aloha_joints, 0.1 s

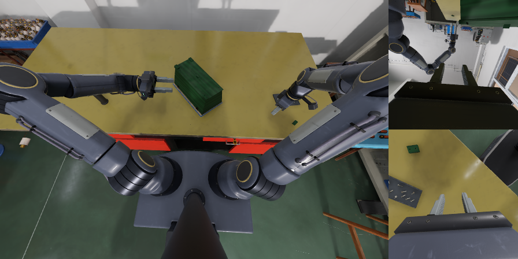R joints 16 26 -15 98 -14 48 -62, 422 -422 867, 0 0 -100, -67 74 0, 42. L joints 44 39 31 104 49 76 46, 430 128 1017, 0 -100 -1, 100 0 0, 43. Torso joints 480. Base. Camera 31 3 1470, 39 2 -92, 5 -100 0
[0.770, 0.672, 0.533, 1.819, 0.855, 1.319, 0.809, 0.39, 0.283, 0.462, -0.260, 1.706, -0.253, 0.833, -1.089, 0.38, 0.480, 0.000, 0.000, 0.000]

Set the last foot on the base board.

[0.770, 0.673, 0.533, 1.819, 0.855, 1.319, 0.807, 0.39, 0.396, 0.505, -0.263, 1.613, -0.217, 0.842, -1.232, 0.38, 0.480, 0.000, 0.000, -0.001]
